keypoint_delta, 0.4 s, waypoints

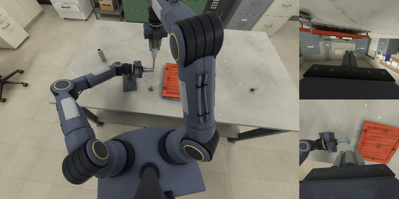R 28 425 533, 0 100 0, 99 0 14, 34. L 16 596 532, 97 19 13, -14 0 99, 2. Base. Camera 689, 0 89 45, 100 0 0

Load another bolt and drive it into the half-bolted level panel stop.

R500504500533500505467500495 L500515500505470496503470504 B500500500
